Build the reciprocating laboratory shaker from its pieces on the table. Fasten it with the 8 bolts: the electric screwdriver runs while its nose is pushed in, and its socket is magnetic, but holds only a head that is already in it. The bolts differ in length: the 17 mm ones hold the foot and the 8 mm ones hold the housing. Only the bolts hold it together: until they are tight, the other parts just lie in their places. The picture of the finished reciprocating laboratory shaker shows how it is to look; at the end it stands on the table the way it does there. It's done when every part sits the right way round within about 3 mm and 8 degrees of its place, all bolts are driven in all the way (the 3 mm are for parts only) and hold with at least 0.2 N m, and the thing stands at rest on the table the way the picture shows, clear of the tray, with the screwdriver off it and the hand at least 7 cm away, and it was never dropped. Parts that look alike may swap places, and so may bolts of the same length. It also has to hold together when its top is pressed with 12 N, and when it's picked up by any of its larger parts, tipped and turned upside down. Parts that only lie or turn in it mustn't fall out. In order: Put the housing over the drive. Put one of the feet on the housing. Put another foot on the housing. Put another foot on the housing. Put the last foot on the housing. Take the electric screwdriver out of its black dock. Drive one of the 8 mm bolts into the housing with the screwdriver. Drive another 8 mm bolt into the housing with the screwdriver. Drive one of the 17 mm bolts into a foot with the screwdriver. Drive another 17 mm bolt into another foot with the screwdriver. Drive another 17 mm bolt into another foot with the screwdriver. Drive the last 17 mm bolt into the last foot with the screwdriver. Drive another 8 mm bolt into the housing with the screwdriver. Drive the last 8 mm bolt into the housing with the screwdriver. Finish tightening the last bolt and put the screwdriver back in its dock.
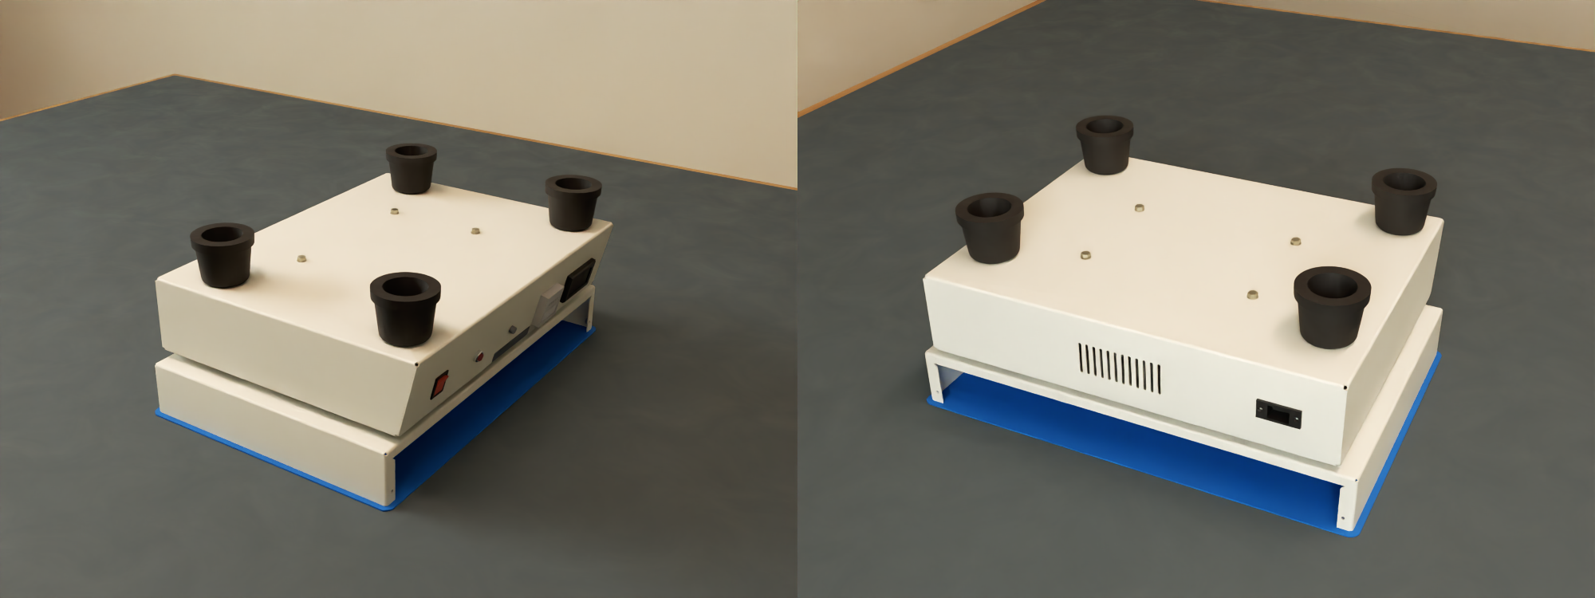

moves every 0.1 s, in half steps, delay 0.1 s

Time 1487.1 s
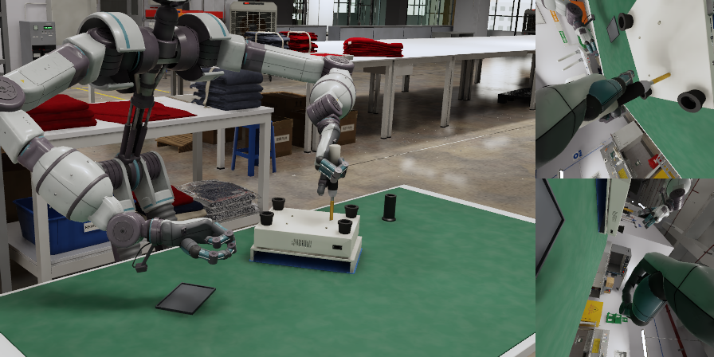C515 R484644604577522440564475573000t524550633i528565634m509554585e340568643 L565620692570547446570471565000t585382597i531452597m507450589e566564846

hold
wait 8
L500502500
L502504501500500500500
L503506503
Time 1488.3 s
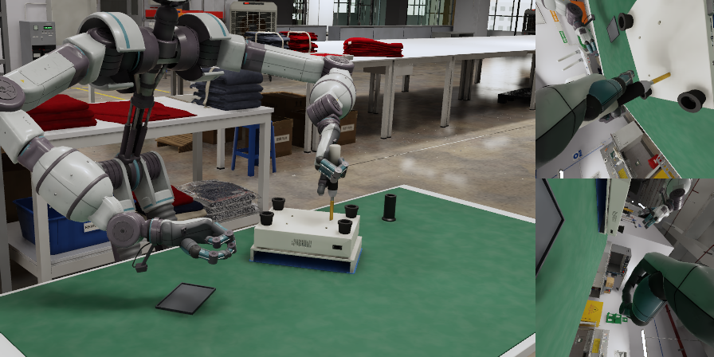C515 R484644604577522440564475573000t524550633i528565634m509554585e340568643 L565620692570547446570471565000t585382597i531452597m507450589e566564846

hold
L502506501
hold
L502506501
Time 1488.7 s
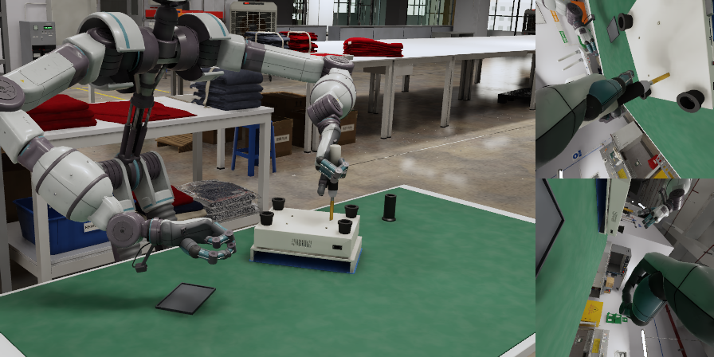C515 R484644604577522440564475573000t524550633i528565634m509554585e340568643 L565620693570547446570471565000t584382597i531452597m507450589e566564846

hold
hold
hold
L503504499
